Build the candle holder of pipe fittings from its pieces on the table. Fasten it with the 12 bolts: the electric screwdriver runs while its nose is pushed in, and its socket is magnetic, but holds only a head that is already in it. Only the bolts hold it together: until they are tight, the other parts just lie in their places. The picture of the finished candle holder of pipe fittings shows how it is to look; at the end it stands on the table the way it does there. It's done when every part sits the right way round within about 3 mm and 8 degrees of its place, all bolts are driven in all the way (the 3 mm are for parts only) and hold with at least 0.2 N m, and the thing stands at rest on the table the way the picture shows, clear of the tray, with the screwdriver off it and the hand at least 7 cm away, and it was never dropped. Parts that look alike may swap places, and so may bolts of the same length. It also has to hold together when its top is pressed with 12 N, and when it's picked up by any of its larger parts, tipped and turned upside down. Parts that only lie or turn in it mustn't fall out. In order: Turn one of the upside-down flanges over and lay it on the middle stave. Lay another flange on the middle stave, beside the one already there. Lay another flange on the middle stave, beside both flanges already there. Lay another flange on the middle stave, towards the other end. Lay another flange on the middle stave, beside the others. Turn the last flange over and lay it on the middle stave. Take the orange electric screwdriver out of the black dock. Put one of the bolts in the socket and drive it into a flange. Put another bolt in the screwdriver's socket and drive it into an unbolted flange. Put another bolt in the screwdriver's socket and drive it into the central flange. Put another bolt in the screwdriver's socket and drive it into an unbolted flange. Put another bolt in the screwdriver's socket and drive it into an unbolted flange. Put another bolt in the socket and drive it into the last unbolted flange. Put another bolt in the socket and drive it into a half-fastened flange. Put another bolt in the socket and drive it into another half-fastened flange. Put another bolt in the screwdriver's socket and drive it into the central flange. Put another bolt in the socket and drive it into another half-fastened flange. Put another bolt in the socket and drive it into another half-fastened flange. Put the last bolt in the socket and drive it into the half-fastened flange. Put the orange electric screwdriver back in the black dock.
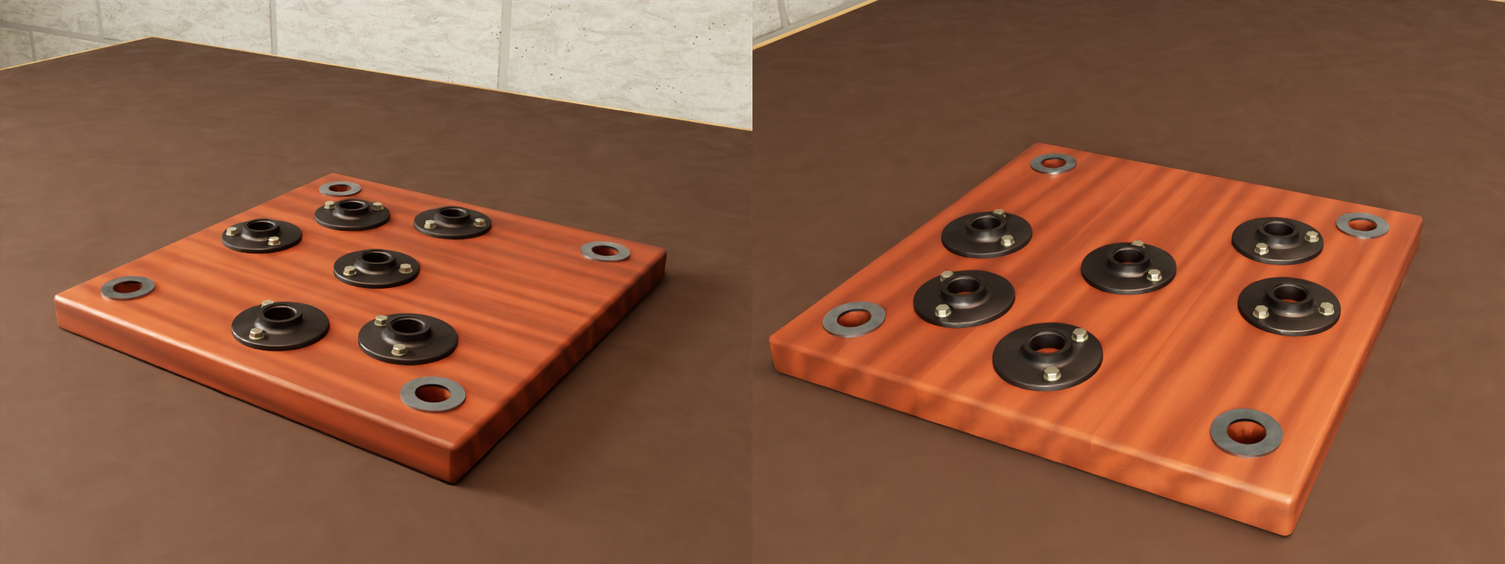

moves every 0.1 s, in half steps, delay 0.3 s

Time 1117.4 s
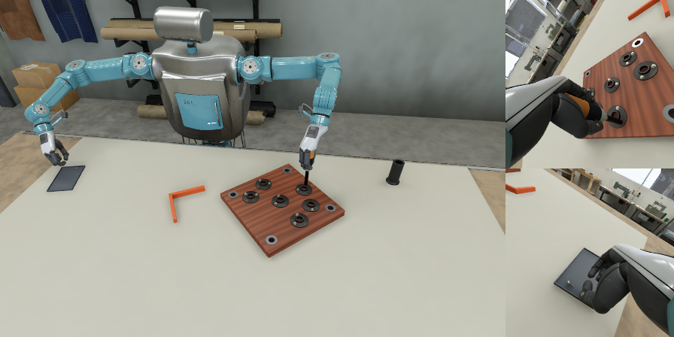C539 R306691495530595503512499401002t518535606i518560608m506543574e303633585 L543668453509599495550500586019t515476624i524440626m506445625e570620544

L499514502
hold
hold
L500514500
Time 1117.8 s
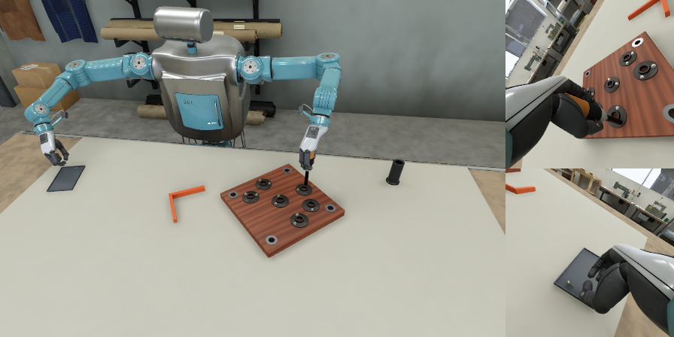C539 R306691495530595503512499401002t518535606i518560608m506543574e303633585 L543669453509599495550500586019t515476624i524440626m506445625e570620544

hold
hold
L500514500
hold
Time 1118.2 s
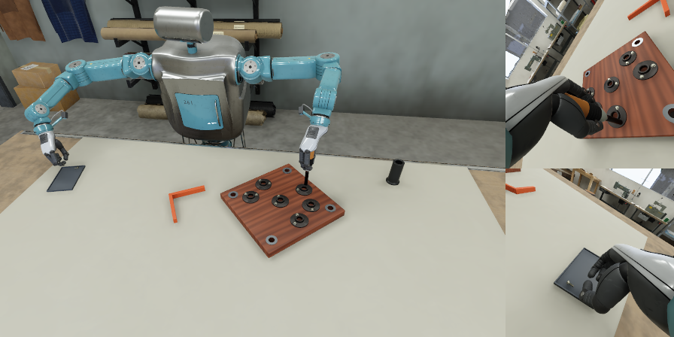C539 R306691495530595503512499401002t518535606i518560608m506543574e303633585 L543669453509599495550500586018t515476624i524440626m506445625e570620544

L499514502
hold
hold
hold
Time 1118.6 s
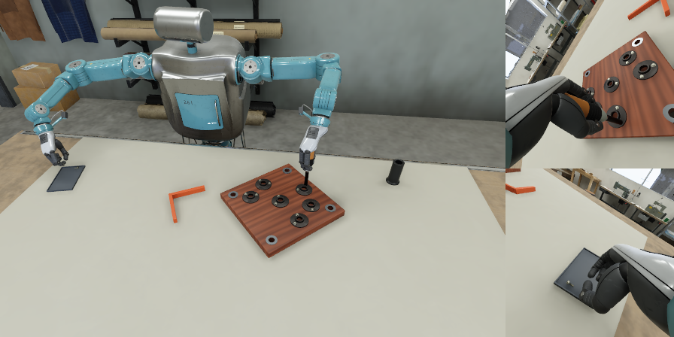C539 R306691495530595503512499401002t518535606i518560608m506543574e303633585 L543669453509599495550500586018t515476624i524440626m506445625e570620544

L500514500
hold
hold
hold
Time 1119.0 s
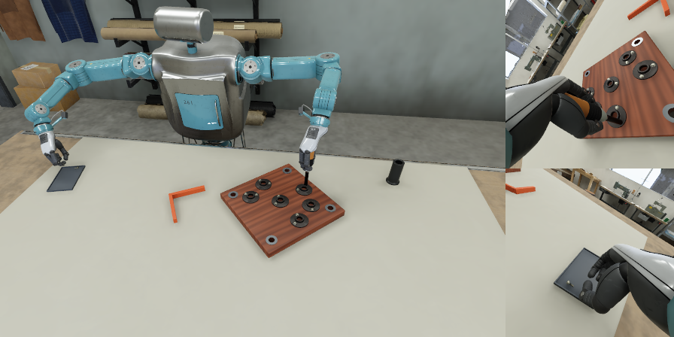C539 R306691495530595503512499401002t518535606i518560608m506543574e303633585 L543669453509599494550500586018t515476624i524440626m506446625e570620544

hold
L497514501t499471491i497517494m499504498
Lt496471491
hold
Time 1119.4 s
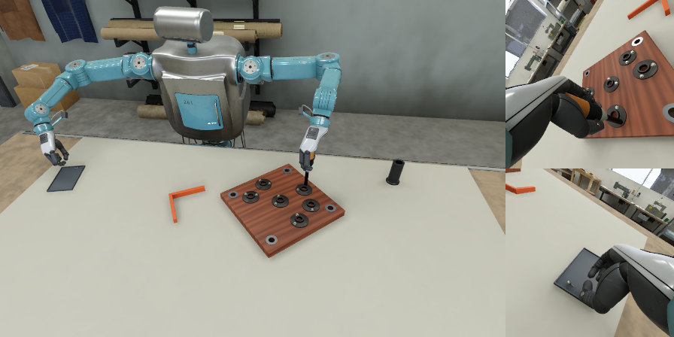C539 R306691495530595503512499401002t518535606i518560608m506543574e303633585 L544670453509599495550500587018t519476624i524439626m506448624e570620544

hold
hold
hold
Le498486499
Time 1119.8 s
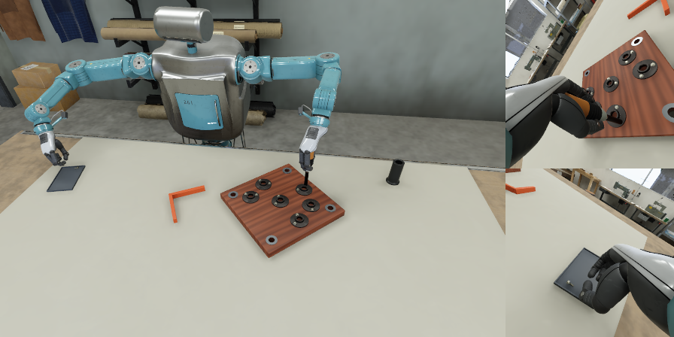C539 R306691495530595503512499401002t518535606i518560608m506543574e303633585 L543670453510599495550500586018t516476624i524439626m505447625e570620544

Lt501472491
hold
hold
hold
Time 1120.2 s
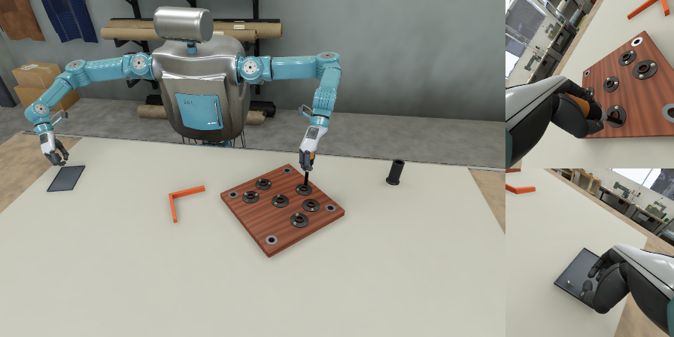C539 R306691495530595503512499401002t518535606i518560608m506543574e303633585 L543670453509599495550500586018t516476624i524439626m505446625e570619544

hold
hold
Lt501472491
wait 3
Lm501505498
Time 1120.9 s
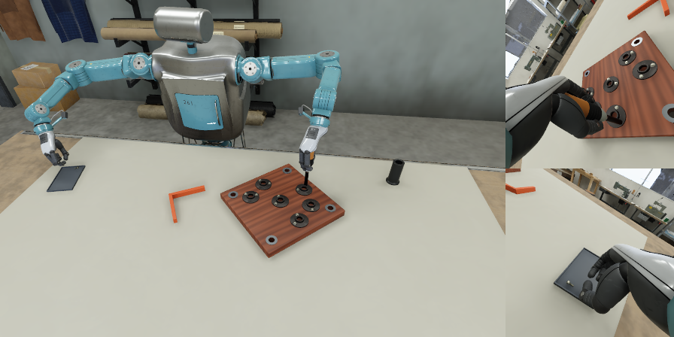C539 R306691495530595503512499401002t518535606i518560608m506543574e303633585 L543670453509599495550500586018t515476624i524439626m505446625e570618544

hold
hold
Lt501472491m500506497
hold
hold
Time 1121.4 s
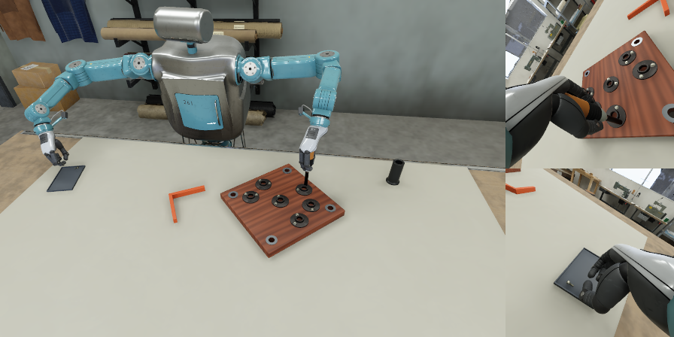C539 R306691495530595503512499401002t518535606i518560608m506543574e303633585 L543670453509599495550500586018t515476624i524439626m506446625e570618544

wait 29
Lm499505498
hold
hold
Lm500505498
hold
hold
hold
hold
hold
hold
hold
